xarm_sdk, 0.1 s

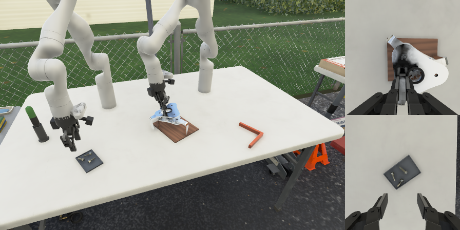R 506 -468 121, 0 0 -100, 98 -17 0, 61. L 360 -56 130, 3 17 -98, 93 36 9, 11. Camera 1204 -267 679, -78 24 -58, 30 95 0
right.set_servo_cartesian([506.4, -467.7, 121.1, 179.8, 0.1, 80.1])
right.set_gripper_position(604)
left.set_servo_cartesian([360.3, -55.7, 129.8, 174.9, -8.7, 112.3])
left.set_gripper_position(105)

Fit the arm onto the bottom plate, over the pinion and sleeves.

right.set_servo_cartesian([506.4, -467.6, 121.4, 179.8, 0.1, 80.0])
left.set_servo_cartesian([360.6, -56.6, 130.1, 174.5, -8.8, 112.3])
left.set_gripper_position(2)
